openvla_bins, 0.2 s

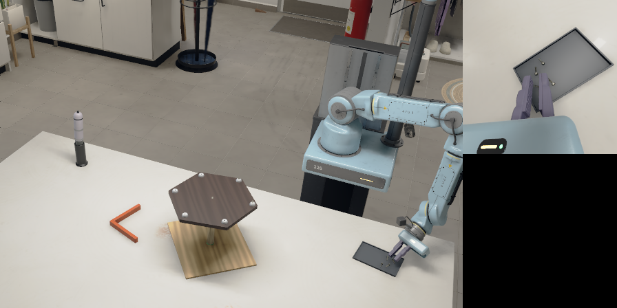R 535 332 1779, -71 70 -9, -56 -48 67, 12. Base. Camera 1266, 6 -83 -56

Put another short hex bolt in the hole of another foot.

128 128 128 129 128 127 43 128 128 128
